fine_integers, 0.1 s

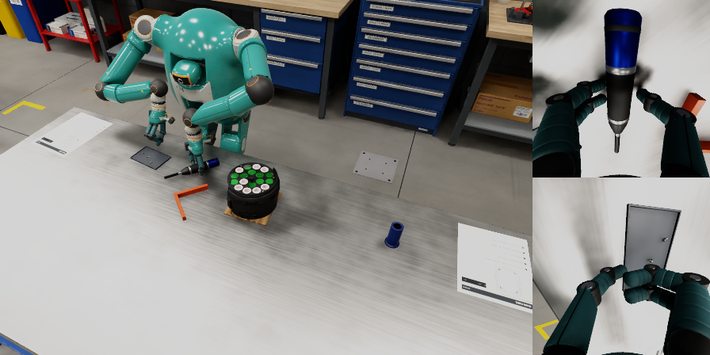R 310 -88 38, 33 -1 -95, 94 -3 33, 0, tips 0 0 146, 12 11 108, -12 11 109. L 366 148 19, 3 -2 -100, 64 77 0, 42, tips 0 30 145, 12 -29 147, -12 -29 147. Base. Camera 1305 875 1007, -68 -31 -67, -41 91 -1
31006,-8792,3821,20748,20025,3371,0,0,-40,14578,1151,1096,10821,-1151,1069,10859,36641,14782,1905,10631,29166,-151,4158,0,2995,14543,1152,-2883,14672,-1152,-2863,14657,0,0,0

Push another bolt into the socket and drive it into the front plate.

30998,-8784,3849,20747,20024,3372,0,0,-98,14562,1152,1158,10857,-1151,1052,10892,36508,14643,2105,10726,29425,0,4143,0,3034,14536,1151,-2910,14679,-1151,-2812,14646,-4,-9,0
